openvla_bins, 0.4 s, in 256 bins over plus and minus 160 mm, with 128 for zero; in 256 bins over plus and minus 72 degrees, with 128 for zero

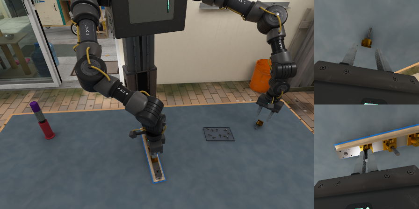R -14 221 852, 0 77 64, -24 -62 75, 7. L 574 66 1040, -1 77 64, -71 -45 54, 46. Camera 777, 1 -77 -64

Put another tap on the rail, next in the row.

128 128 128 128 128 128 60 128 128 128 128 128 128 106
